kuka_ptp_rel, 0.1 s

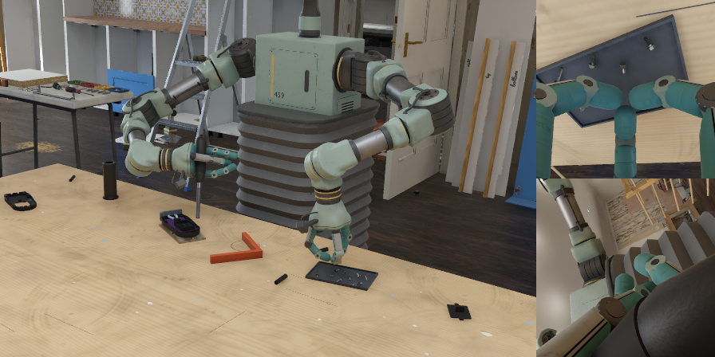R joints 56 38 -80 90 -43 82 -67, 369 -17 187, -50 86 4, -75 -42 -50, 23, tips 0 26 136, 12 11 153, -15 7 155. L joints 84 55 -107 94 -122 91 -57, 469 378 41, -9 8 -99, 32 -94 -11, 8, tips 0 12 133, 10 -6 133, -10 -6 133. Torso joints 351. Base. Camera 1780 1125 689, -78 -56 -29, -59 81 3

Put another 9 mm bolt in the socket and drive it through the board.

R: PTP_REL {A1 0.00, A2 0.01, A3 0.00, A4 0.05, A5 0.01, A6 -0.05, A7 0.03}
R: GRIP(28.5)
R: SET_thumb({thumb_x 0.0, thumb_y 0.7, thumb_z -1.0})
R: SET_index({index_x 0.4, index_y 1.0, index_z 0.5})
L: PTP_REL {A1 -0.19, A2 0.09, A3 0.12, A4 0.09, A5 -0.10, A6 -0.21, A7 0.30}
L: GRIP(7.6)
